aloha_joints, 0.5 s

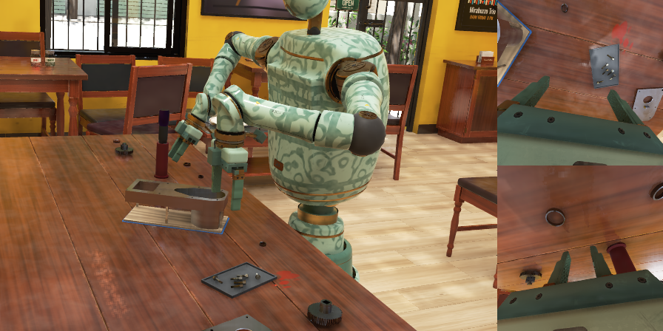R joints 53 96 -94 132 27 -44 89, 341 -408 802, 51 -1 -86, 0 100 -1, 38. L joints 75 63 -66 108 121 -118 81, 464 338 932, 0 0 -100, 1 100 0, 110. Torso joints 293. Base. Camera 1019 1613 1423, -41 -87 -29, -91 41 8
[1.315, 1.108, -1.150, 1.888, 2.107, -2.058, 1.419, 1.00, 0.932, 1.669, -1.646, 2.307, 0.467, -0.771, 1.545, 0.34, 0.293, 0.000, 0.000, 0.000]

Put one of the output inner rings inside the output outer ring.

[1.315, 1.107, -1.150, 1.887, 2.107, -2.058, 1.419, 1.00, 0.904, 1.630, -1.801, 2.261, -0.162, -0.760, 2.036, 0.34, 0.293, 0.000, 0.000, 0.000]
